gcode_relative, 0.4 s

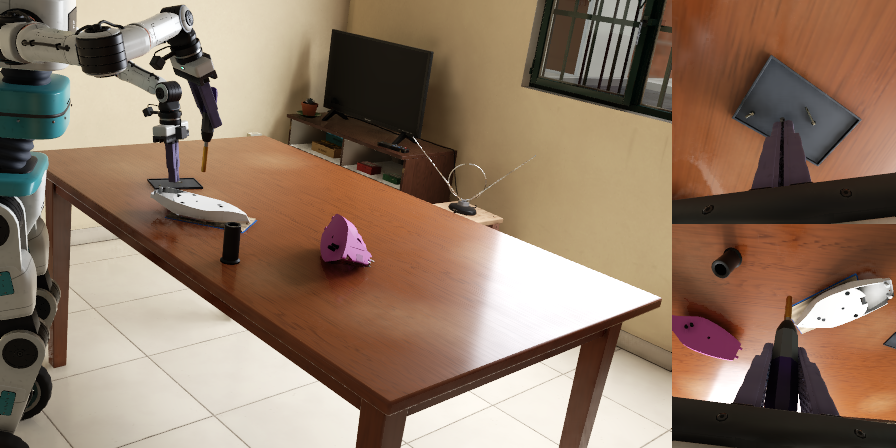R 486 -170 309, 38 20 -90, -43 90 2, 29. L 419 269 29, 11 -5 -99, 53 85 1, 2. Base. Camera 335 -2084 726, 24 92 -32, 97 -21 12

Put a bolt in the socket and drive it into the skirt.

T1 G91 G1 X-17.7 Y75.0 Z-3.4 A0.5 B4.5 C3.2 S19.0
T2 G91 G1 X5.7 Y-31.1 Z23.2 A6.1 B-12.7 C-17.4 S0.0
